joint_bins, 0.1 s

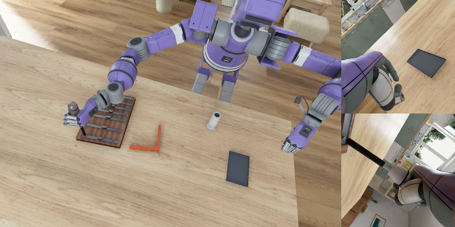R joints 89 57 -51 69 -13 -41 -6, 701 -592 167, 30 -95 -6, 95 31 -4, 0, tips 35 64 102, 20 38 68, 5 37 67, -10 34 61. L joints 147 77 -108 115 84 -56 21, 522 289 143, 0 0 -100, -94 34 0, 1, tips 17 -35 106, 19 -59 108, 6 -44 74, -10 -40 66. Torso joints 294. Base. Camera 1077 -156 902, -59 -5 -81, -26 96 13

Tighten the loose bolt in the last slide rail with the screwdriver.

128 129 128 132 130 125 126 0 128 128 128 128 128 128 128 128 128 128 128 128 128 128 128 128 128 128 128 3 128 128 128 128 128 128 128 128 128 128 128 128 128 128 128 128
